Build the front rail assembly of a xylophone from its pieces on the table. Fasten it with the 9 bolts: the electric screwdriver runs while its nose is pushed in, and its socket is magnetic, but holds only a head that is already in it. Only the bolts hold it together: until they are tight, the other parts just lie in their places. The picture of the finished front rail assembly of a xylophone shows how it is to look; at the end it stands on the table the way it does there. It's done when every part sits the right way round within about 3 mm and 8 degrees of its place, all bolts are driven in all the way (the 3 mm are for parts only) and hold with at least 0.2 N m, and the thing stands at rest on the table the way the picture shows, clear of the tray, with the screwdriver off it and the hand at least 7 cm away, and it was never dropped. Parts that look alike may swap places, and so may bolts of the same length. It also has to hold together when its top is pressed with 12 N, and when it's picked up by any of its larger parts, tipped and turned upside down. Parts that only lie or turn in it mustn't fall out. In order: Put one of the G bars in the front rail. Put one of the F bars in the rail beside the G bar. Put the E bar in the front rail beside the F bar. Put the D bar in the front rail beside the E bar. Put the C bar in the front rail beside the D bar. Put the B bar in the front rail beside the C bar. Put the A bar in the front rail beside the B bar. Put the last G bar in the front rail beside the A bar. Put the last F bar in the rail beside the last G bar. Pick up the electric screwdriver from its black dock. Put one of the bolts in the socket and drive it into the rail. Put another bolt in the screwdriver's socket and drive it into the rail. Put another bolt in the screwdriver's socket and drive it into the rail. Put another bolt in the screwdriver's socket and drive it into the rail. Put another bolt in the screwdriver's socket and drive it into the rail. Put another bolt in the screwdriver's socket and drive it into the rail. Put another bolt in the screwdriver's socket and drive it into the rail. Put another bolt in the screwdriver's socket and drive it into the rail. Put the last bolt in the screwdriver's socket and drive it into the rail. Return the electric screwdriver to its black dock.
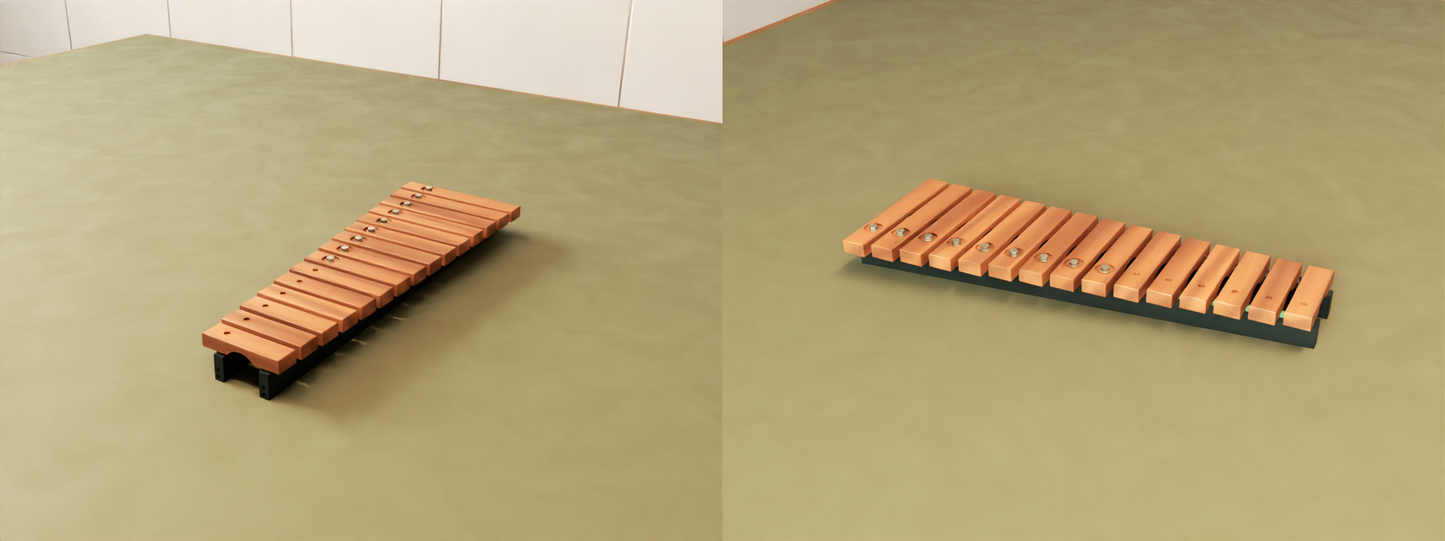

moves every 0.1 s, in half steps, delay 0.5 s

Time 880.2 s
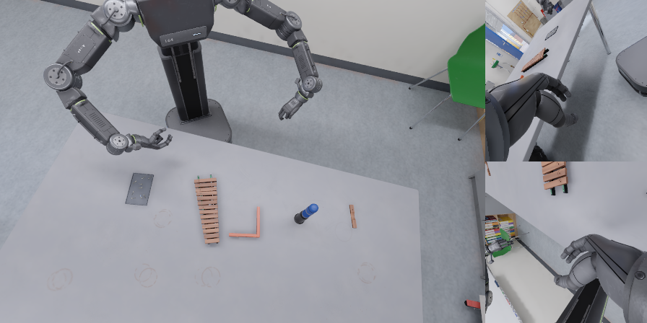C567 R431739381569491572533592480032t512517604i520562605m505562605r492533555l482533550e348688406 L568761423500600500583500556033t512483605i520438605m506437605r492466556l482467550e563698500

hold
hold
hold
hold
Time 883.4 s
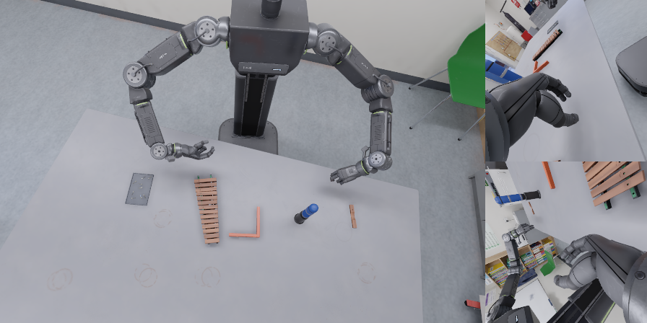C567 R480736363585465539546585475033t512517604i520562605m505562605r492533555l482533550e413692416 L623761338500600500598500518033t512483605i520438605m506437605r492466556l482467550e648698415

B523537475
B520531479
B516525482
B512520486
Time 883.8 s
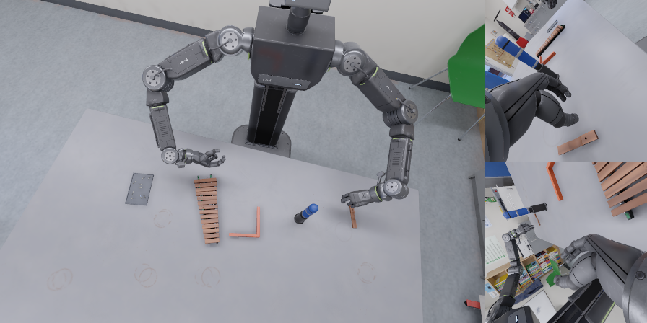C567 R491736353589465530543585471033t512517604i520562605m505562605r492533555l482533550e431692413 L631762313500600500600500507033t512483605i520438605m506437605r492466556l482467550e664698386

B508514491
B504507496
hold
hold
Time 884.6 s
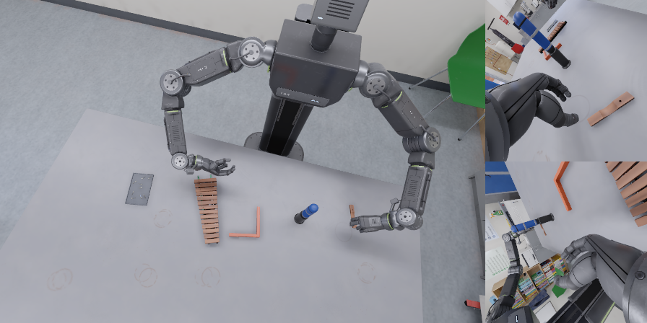C567 R501736344591465521541585467033t512517604i520562605m505562605r492533555l482533550e448692408 L636762291500600500600500498033t512483605i520438605m506437605r492466556l482467550e677698357

hold
hold
hold
hold
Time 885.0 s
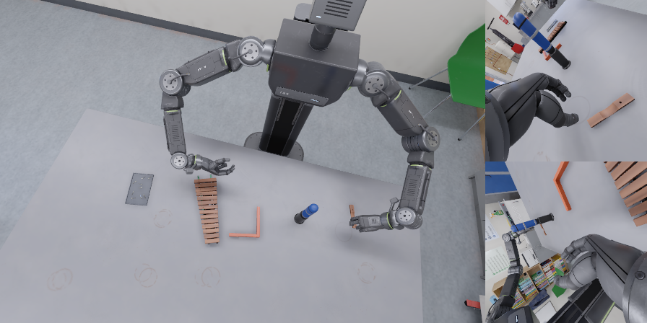C567 R500736344591465521541585467033t512517604i520562605m505562605r492533555l482533550e448692408 L636761291500600500600500498033t512483605i520438605m506437605r492466556l482467550e677698357

hold
hold
hold
hold
hold
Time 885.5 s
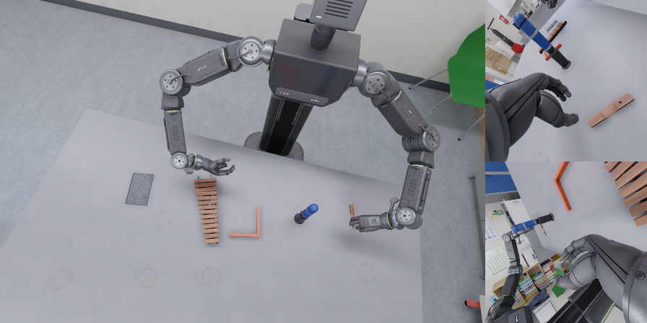C567 R500736344591465521541585467033t512517604i520562605m505562605r492533555l482533550e448692408 L636761291500600500600500498033t512483605i520438605m506437605r492466556l482467550e677698357

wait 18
L502504501
L509518502
L516536504
L524554506
L525562508
L522564507
L516558506
L510546506
L503532503
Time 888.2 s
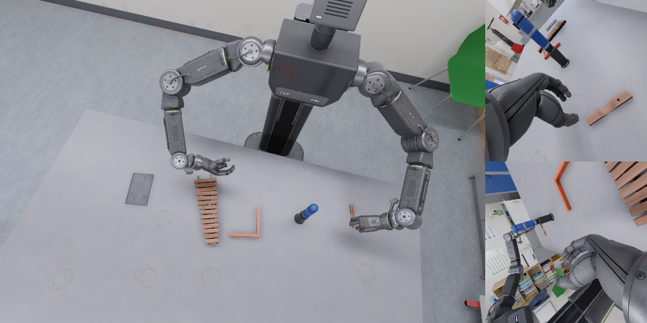C567 R500736344591465521541585467033t512517604i520562605m505562605r492533555l482533550e448692408 L637763291500600500600500498033t512483605i520438605m506437605r492466556l482467550e676699357

hold
L500506502
hold
hold
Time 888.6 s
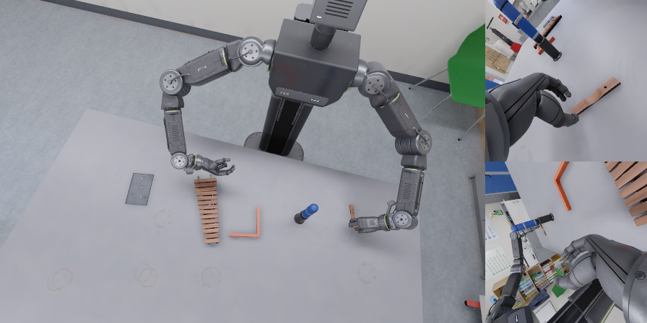C567 R500736344591465521541585467033t512517604i520562605m505562605r492533555l482533550e448692408 L641775292500600500600500498033t512483605i520438605m506437605r492466556l482467550e673704357

hold
hold
hold
hold
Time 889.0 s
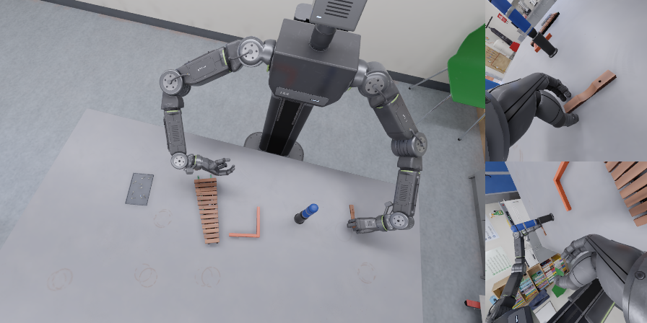C567 R500736344591465521541585467033t512517604i520562605m505562605r492533555l482533550e448692408 L641779292500600500600500498033t512483605i520438605m506437605r492466556l482467550e671706356

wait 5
L499502502
Lt500496500i500503500m500504500
Lt500494500i500505500m500505500
L500502502m500505500
Lt500494500i500505500m500505500
Lt500494500i500505500m500505500
Lt500493499i500505500m500505500
Lt500492499i500505500m500506500
Lt500491499i500505500m500506500
Li500505500m500506500
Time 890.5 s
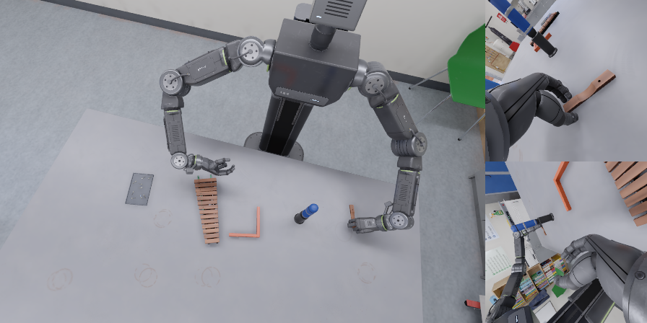C567 R500736344591465521541585467033t512517604i520562605m505562605r492533555l482533550e448692408 L641780292500600499600500498026t512481605i520442605m506442605r492466556l482467550e671706356

Lt500498500i500505500m500506500
Lt501493498i499502499m500502498
Lt501487496i499503498m499504497r500500498l500500498
Lt502481494i499505497m499505496
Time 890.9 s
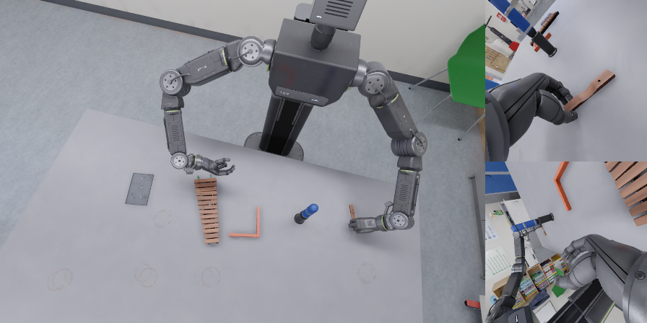C567 R500736344591465521541585467033t512517604i520562605m505562605r492533555l482533550e448692408 L642780292501600499600499498018t512478605i520447605m506448605r492466556l482467550e671706356

Lr500500497l501500498
Lt501484495i499507498m500507497l501500498
Lr500500498
Lr500500498l500500498
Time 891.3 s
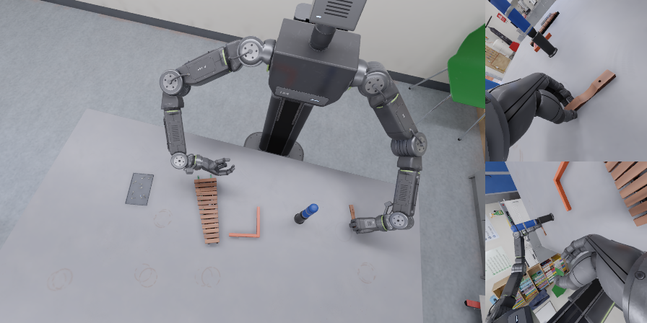C567 R500736345591465521541585467033t512517604i520562605m505562605r492533555l482533550e448692408 L641779292500600499600500498013t512477605i520451606m506452606r492466556l482467550e670706356

Lr500500498l500500498
Lr500500498
L499500502r500500498l500500498
L499498502r500500498
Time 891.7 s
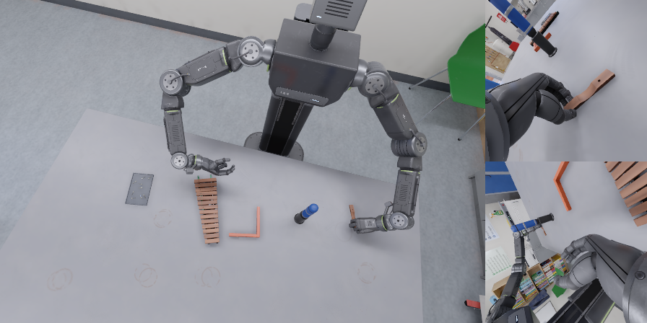C567 R500736344591465521541585467033t512517604i520562605m505562605r492533555l482533550e448692408 L642780292500600499600500498012t512475605i520450605m505451605r492466553l483467548e671706356

Lt502484495r500499498
L500496500l500499499
hold
Lr500499499
Ll500499499
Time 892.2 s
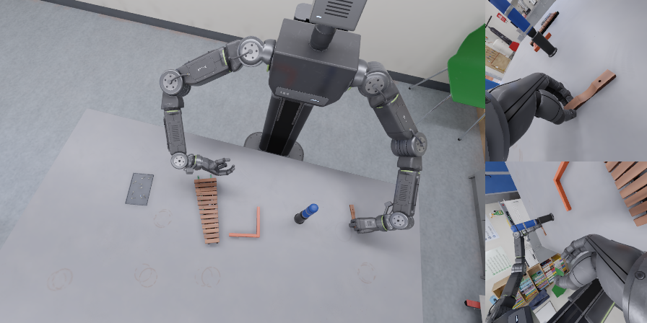C567 R500736344591465521541585467033t512517604i520562605m505562605r492533555l482533550e448692408 L641780292500600499600500498012t512475605i520450605m506451605r492466550l483467545e671706356

hold
Lr499499499
hold
hold
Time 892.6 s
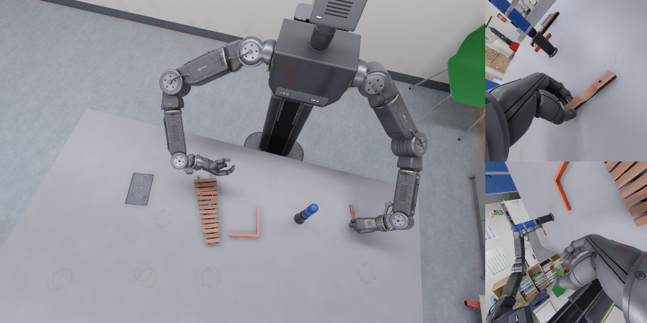C567 R500736344591465521541585467033t512517604i520562605m505562605r492533555l482533550e448692408 L641779292500600499600500498012t512475605i520450605m506451605r492466548l482466544e671706356

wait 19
R502498501 L500496502
R516498500 L500480502
R536498495 L500458502
R560496491 L495430505499500504500
R579494486 L482410511498502509500
R593492482e517528485 L465398515496502516500
R600494480e523540486 L447392520495504520500
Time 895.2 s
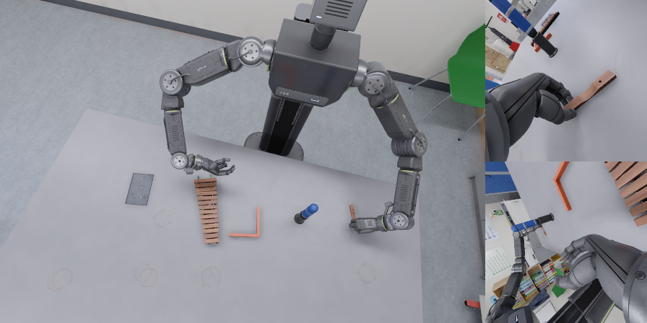C567 R500736344591465521541585467033t512517604i520562605m505562605r492533555l482533550e448692408 L641779292500600499600500498012t512475605i520450605m506451605r491464547l482465543e671706356

R600494480 L435388527494504524500e538454521
R599496483 L430386532492504527500
R587496486 L425384532491504529500
R569496488 L425388530491504531500
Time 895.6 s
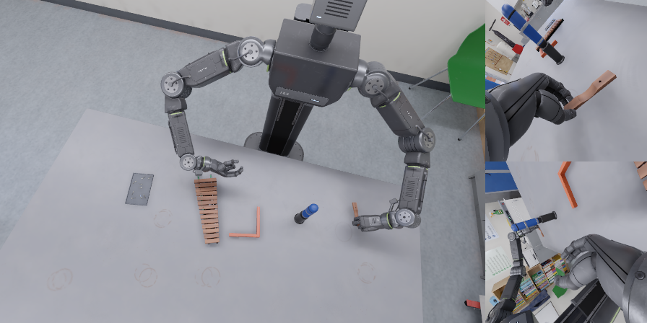C567 R511735342591465522541585467033t512517604i520562605m505562605r492533555l482533550e449693407 L640767293498600498600502497012t512475605i520450605m506451605r491464547l482465543e676701358

R544496493 L421390529491504531500t503485495
L417396530492504533500
L409400532492506535500
L407402532491506535500t501485495
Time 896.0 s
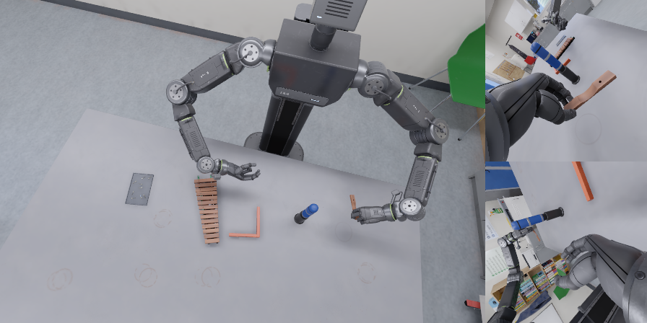C567 R528735339591465522541585467033t512517604i520562605m505562605r492533555l482533550e453700403 L628748297485599494599515495011t512475605i520450605m506451605r491464547l482465543e683693362

L403408533489506538500e493516498
L399418534488506540500
L392436536487506545500
L384454540487506547500
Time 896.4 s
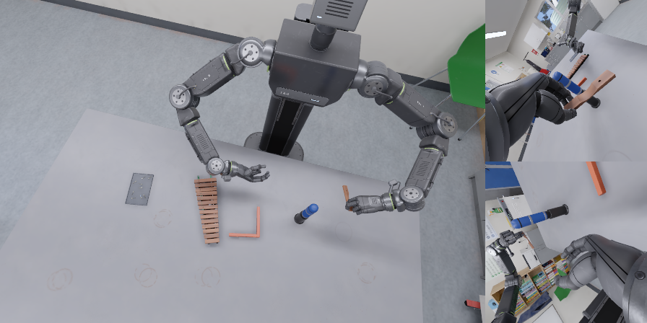C567 R536734337591465521541585467033t512517604i520562605m505562605r492533555l482533550e455702400 L614729301468594489594532492011t513475604i520450605m506451605r491464547l482465543e686688365

L381476543485506547500e448590497
L379494543485506547500
L381514543485506547500
L380532541485506547500
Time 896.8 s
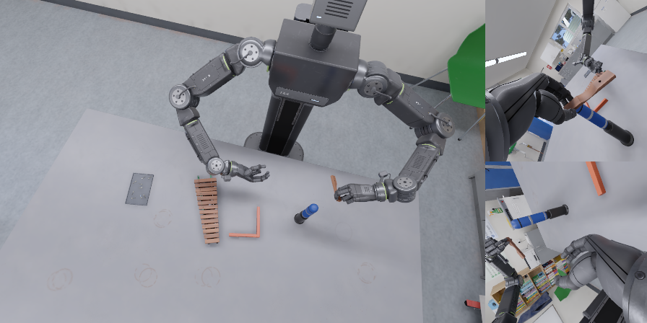C567 R536734337591465521541585467033t512517604i520562605m505562605r492533555l482533550e455702400 L597714307448584485585550485011t513475604i520450605m506451605r491464547l482465543e686689365

L384548540487506545500e387620535
L390556539486504543500t501485496
L408552534490504534500
L430540526492502525500
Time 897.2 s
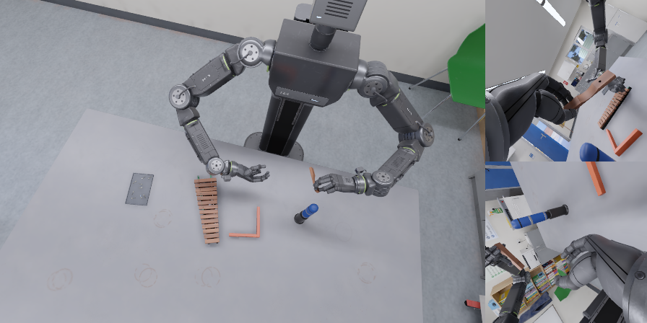C567 R536734337591465521541585467033t512517604i520562605m505562605r492533555l482533550e455702400 L576710313427566481569569477011t513475604i520450605m506451605r491464547l482465543e678703364

L459524517496502516500
hold
L497502505499500502500
hold
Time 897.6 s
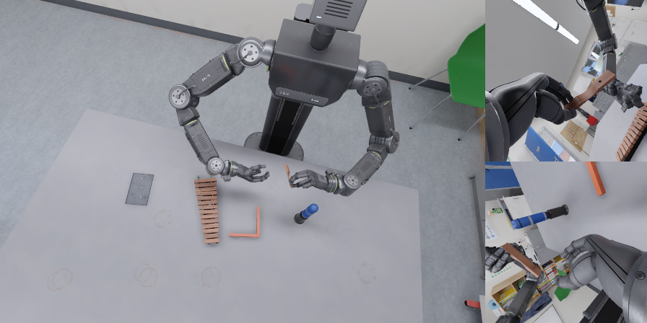C567 R536734337591465521541585467033t512517604i520562605m505562605r492533555l482533550e455702400 L556717319412543480547582469011t513475604i520450605m506451605r491464547l482465543e660724370

hold
hold
hold
hold
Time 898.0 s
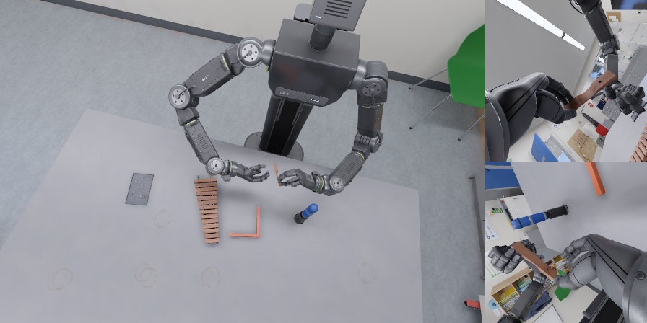C567 R535734337591465521541585467033t512517604i520562605m505562605r492533555l482533550e455702400 L549721322408534480539586467011t513475605i520450605m506451605r491464547l482465543e648732374

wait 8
Li498508497
hold
hold
hold
Li499507497
hold
R507494502502498500500
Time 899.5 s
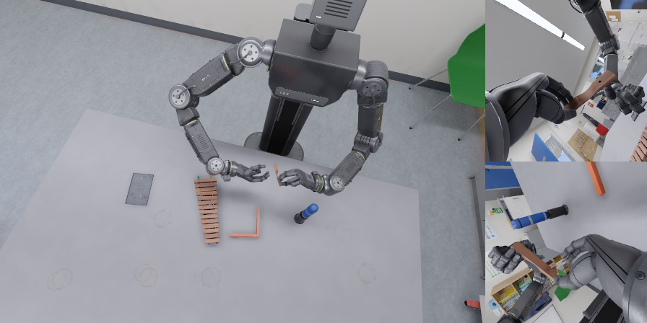C567 R535734337591465521541585467033t512517604i520562605m505562605r492533555l482533550e455702400 L549721322408534479540585466011t513475605i520450605m506451605r491464547l482465543e648732374

R516486506504496499500
R527480508505494497500
R534480510503494497500 Li499507498
R534482510503494497500
R529488509
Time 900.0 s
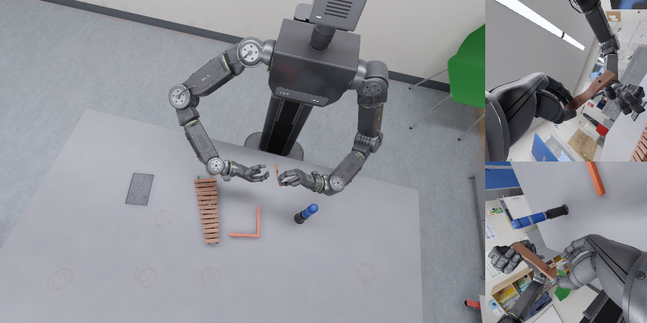C567 R535734337591465521541585467033t512517604i520562605m505562605r492533555l482533550e455702400 L549721322408534479540585466011t512475605i520450605m506451605r491464547l482465543e648732374

R523490509
hold
hold
hold
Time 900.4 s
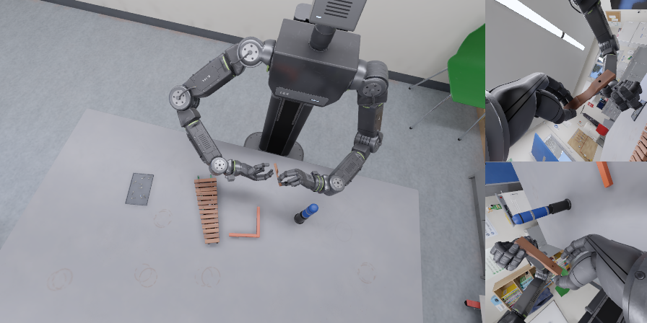C567 R540731339590463523543585470033t512517604i520562605m505562605r492533555l482533550e456702399 L549721322408534479540585466011t513475605i520450605m506451605r491464547l482465543e648732374

Rt500502500i500498500m500497499
Rt500505500i500496500m500495499
Rm500495500
Rt501500500i499500500m500501500
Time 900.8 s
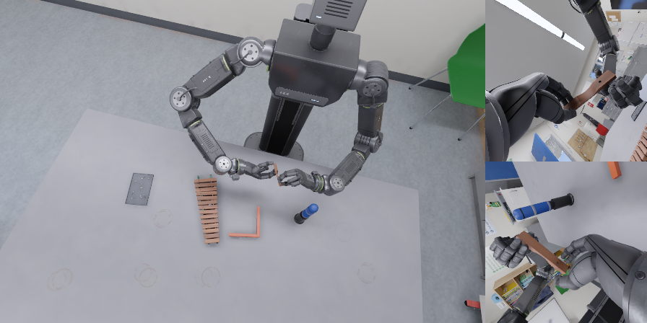C567 R543730340589462524544585472033t512517604i520562605m505562605r492533555l482533550e456702398 L549721322408534479540585466011t513475605i520450605m506451605r491464547l482465543e648732374

Rt501505500i499498500m500498500r500500499l500500499
Rt501510498i499495499m500496499r500500498l500500498
Rt501514497i499493499m500493498r500500497l501500498
Rt501512497i500493499m500494498l501500498
Rt499494502i501501501m500502501r500500502l500500502
Rt500497501m500500501l500500502
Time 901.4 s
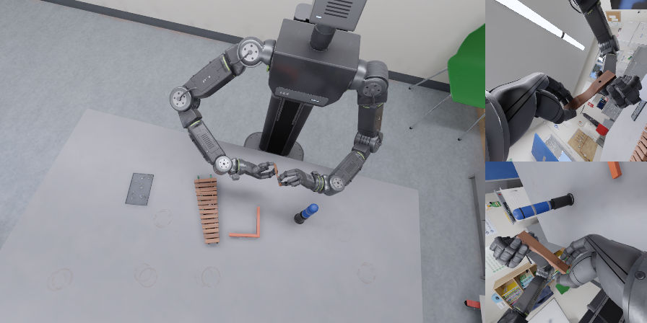C567 R543730340589462524544585472026t513520604i520560605m505559605r492533555l482533550e456702398 L549721322408534479540585466011t512475605i520450605m506451605r491464547l482465543e648732374

Rt500503499i500499500m500498500r500501500l500501500
Rt501513496i499494498m500493498r500500497l500500498
Rr500500497l501500498
Rt500507498r500500498l500500498
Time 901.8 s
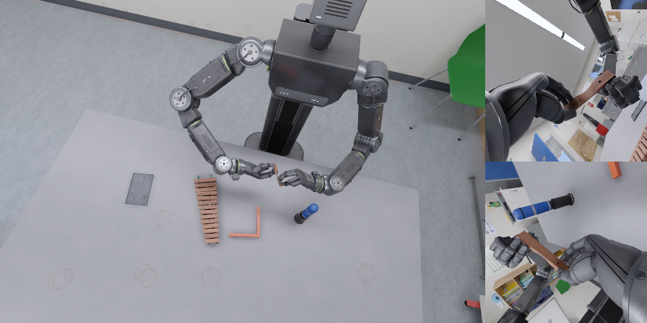C567 R543730340589462524544585472012t513529603i519554605m505555604r492533553l483533548e456702398 L549721322408534479540585466011t513475605i520450605m506451605r491464547l482465543e648732374

Rt500497501i500500501m500500501r500500498l500500498
Ri500502501m500501501
Rr500501499l500501499
hold
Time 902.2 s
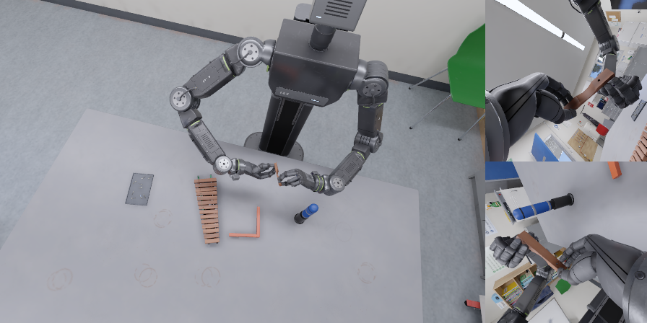C567 R543730340589462524544585472006t513533602i520552604m505552604r492534553l482533548e456702398 L549721322408534479540585466011t513475605i520450605m506451605r491464547l482465543e648732374

Lt500485495m499507497
hold
hold
hold
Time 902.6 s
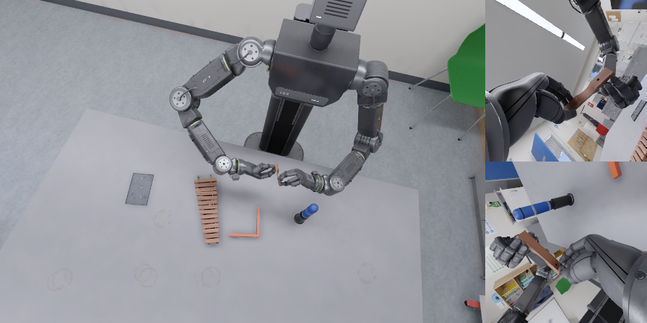C567 R543730340589462524544585472004t514534602i519551604m505551604r492533551l482533546e456702398 L549721322408534479540585466011t513475605i520450605m506451605r491464547l482465543e648732374

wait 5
Rt499495501i500503500m500504500r500500502l500500501
Rt499487502i501508501m500509501r500500503l500499503
Rt499484502i501510501m500511501
hold
Rr500500502l500500501
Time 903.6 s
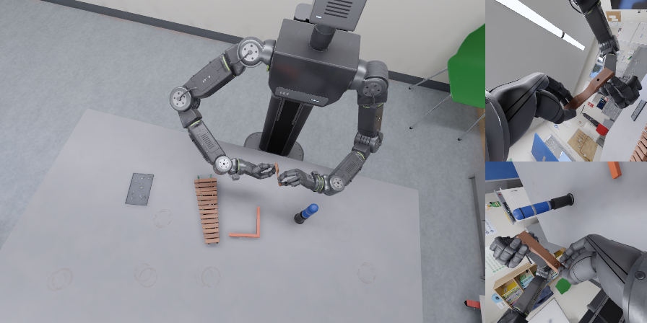C567 R543730340589462524544585472006t514533602i519552604m505551604r492534551l482534546e456702398 L549721322408534479540585466011t512474605i520450605m506451605r491464547l482465543e648732374

Rl500500501
hold
Rl500500501
R498500500r500499501
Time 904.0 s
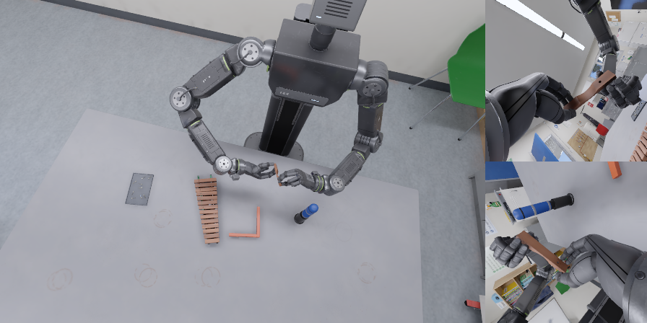C567 R543730340589462524544585472027t513520604i520560605m505560605r492534553l482533548e456702398 L549721322408534479540585466011t512474605i520450605m506451605r491464547l482465543e648732374

R492502500
R474510496
R461516493
R454520491
R460516490
R475510492
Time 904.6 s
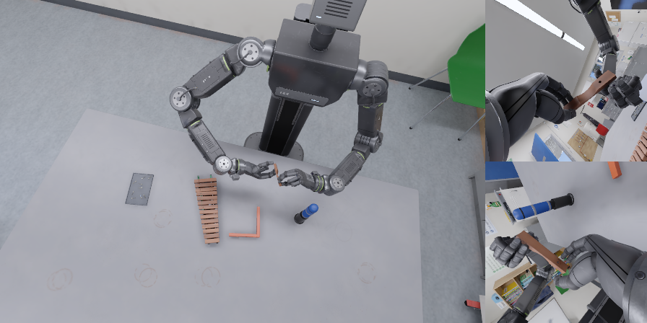C567 R543730340589462524544585472033t512516604i520562605m505562605r492534555l482533550e456702398 L549721322408534479540585466011t512474605i520450605m506451605r491464547l482465543e648732374

hold
R498500500
hold
Lt502485495
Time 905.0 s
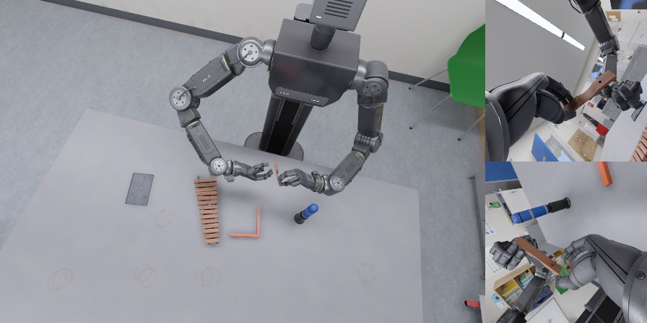C567 R538732339589462524544585472034t512516604i520562605m505562605r492533556l482533550e456702399 L549721322408534479540585466011t512474605i520450605m506451605r491464547l482465543e648732374

hold
hold
hold
hold
hold
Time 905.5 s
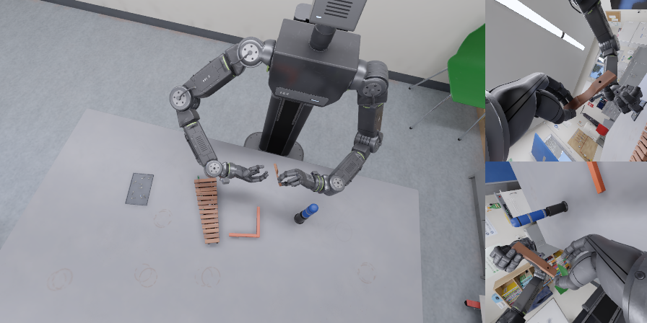C567 R534734337589462524544585472034t512516604i520562605m505562605r492533556l482533550e456703399 L549721322408534479540585466011t512474605i520450605m506451605r491464547l482465543e648732374

hold
hold
hold
hold
Lt502486496
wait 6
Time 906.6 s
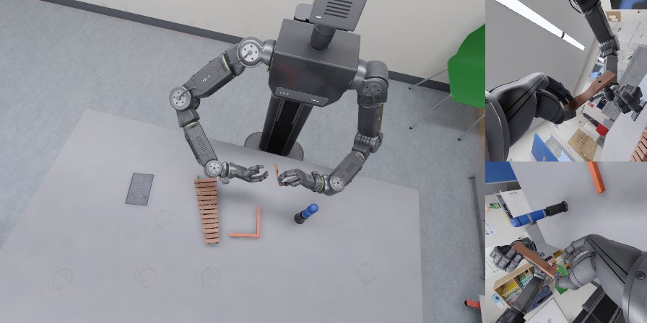C567 R534734337589462524544585472034t512516604i520562605m505562605r492533556l482533550e456703399 L549721322408534479540585466011t512474604i520450605m506451605r491464547l482465543e648732374

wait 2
R512496505
R527490508500504498500
R540486510
R546484509500504498500
R542484510500502498500
R535486508
R522490507
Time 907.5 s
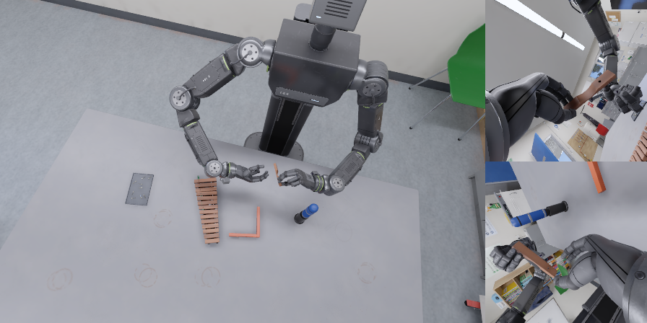C567 R535733337589462524544585472034t512516604i520562605m505562605r492533556l482533550e456703399 L549721322408534479540585466011t512475605i520450605m506451605r491464547l482465543e648732374

R512494505 Lt501485495
hold
hold
Ri500499500m500499500 Lt501486496
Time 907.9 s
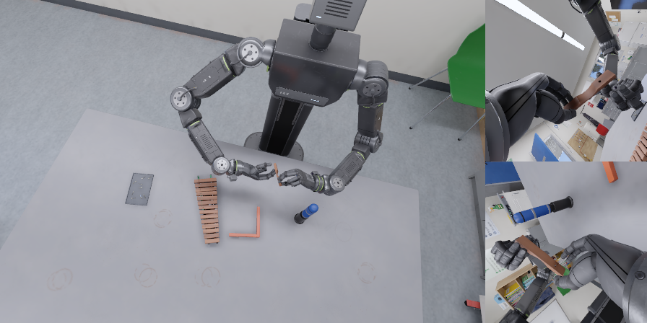C567 R542731339589461522544585471034t512516604i520562605m505562605r492533556l482533550e456704399 L549721322408534479540585466011t512475605i520450605m506451605r491464547l482465543e648732374

Rt500505500i500495500m500495500
hold
hold
Rt500503500r500500499
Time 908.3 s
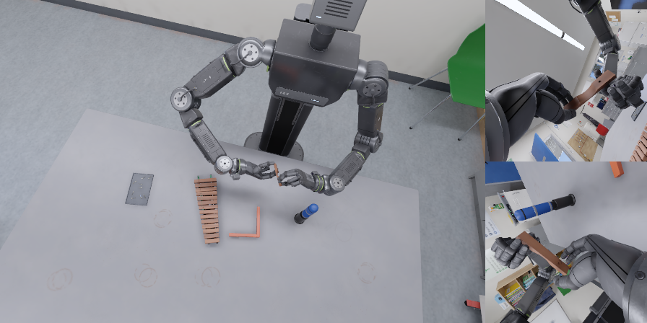C567 R544730339589461522545585470034t512516604i520562605m505562605r492533556l482533550e457704399 L549721322408534479540585466011t512475604i520450605m506451605r491464547l482465543e648732374

Rt501507499i499496499m500496499r500500498l501500499
Rt501513497i499493498m500494498r500500497l501500498
Rt501510497
Rt501509497i500495499m500495498r500500497l500500498
Ri500495499l500500498
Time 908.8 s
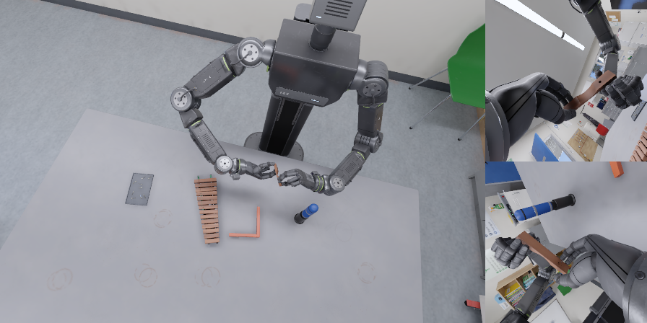C567 R544730339589461522545585470025t512520604i520558605m505558605r492533556l482533550e457704399 L549721322408534479540585466011t512475605i520450605m506451605r491464547l482465543e648732374

Rm500495499r500500498
Rt500508498i499494499r500500498l500500498
Rr500500498
Rt501509498r500500498l500501498
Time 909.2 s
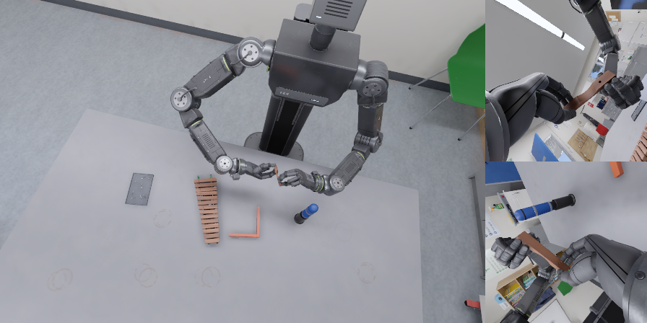C567 R544730339589461522545585470013t513528603i520553604m505554604r492533553l482533548e457704399 L549721322408534479540585466011t512475605i520450605m506451605r491464547l482465543e648732374

Rt501510497i499494498m499495498r500501498
Rt501511497l500501498
Rm499494498
Rr499501499
Rl500501499
hold
Rm500495498r500501499
hold
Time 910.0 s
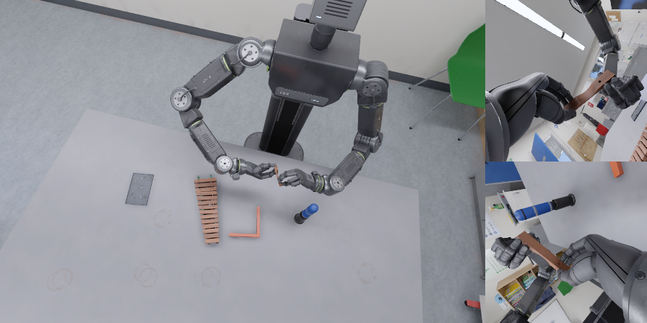C567 R544730339589461522545585470012t513528603i520552605m505552604r492534549l482534544e457704399 L549721322408534479540585466011t512475605i520450605m505451605r491464547l482465543e648732374

Rr500501499
hold
Rr500501500
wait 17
Rt500511496
hold
hold
hold
hold
Rt501511497
hold
hold
hold
hold
hold
hold
Lt501491498i500504499m499504499
Lt500499500i500501500m500501500
